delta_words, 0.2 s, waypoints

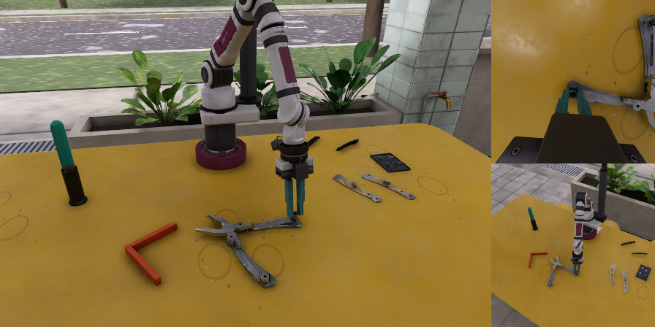R 120 512 693, 6 98 -16, -94 0 -33, 15. Camera 548, 0 48 88, 100 0 0

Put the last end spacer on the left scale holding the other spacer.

R down 2 tipaway 0 close 6
